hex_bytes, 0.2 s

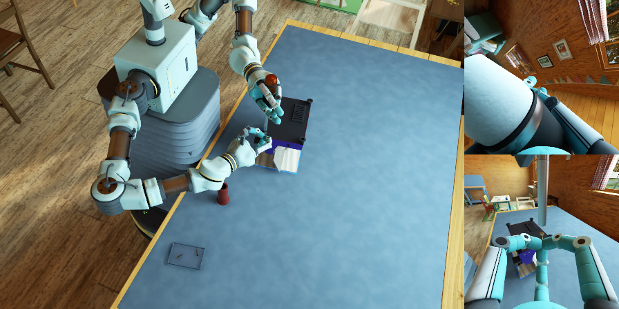R 113 943 806, 69 12 71, 58 49 -65, 0, tips 0 -8 132, 6 4 132, -7 4 132. L 135 757 733, 39 3 -92, 92 -1 39, 21, tips 0 -20 140, 13 -12 155, -16 -8 156. Base. Camera 2034, 1 79 61, 100 -1 0

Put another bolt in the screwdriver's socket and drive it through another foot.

84F7DD7E9800800800FFF800800800800800800800800800800800800800800800CFB800800800800800800800800800800800800
